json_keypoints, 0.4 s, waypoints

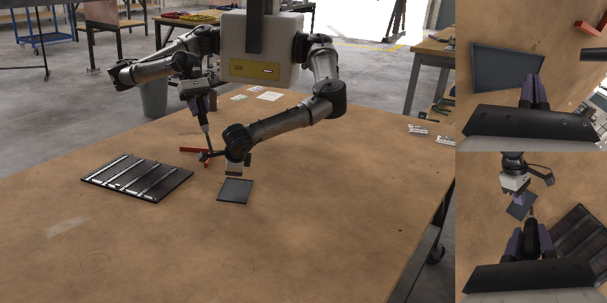R 485 -56 240, 41 48 -77, 76 -64 0, 27. L 540 82 71, -46 -22 -86, -83 -24 50, 2. Base. Camera 1660 472 705, -85 -31 -43, -35 94 2
{"right": {"points": [436.5, -114.1, 333.0, 467.5, -40.9, 240.1, 503.4, -71.2, 240.1]}, "left": {"points": [594.8, 108.5, 174.5, 530.8, 79.7, 76.6, 549.0, 85.0, 65.6]}, "base": [0.0, 0.0, 0.000]}

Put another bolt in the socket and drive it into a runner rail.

{"right": {"points": [436.9, -114.8, 333.7, 478.5, -50.2, 241.0, 493.8, -63.1, 241.0]}, "left": {"points": [607.3, 113.2, 170.4, 543.6, 67.3, 79.1, 552.5, 81.4, 68.0]}, "base": [-0.1, -0.1, 0.000]}
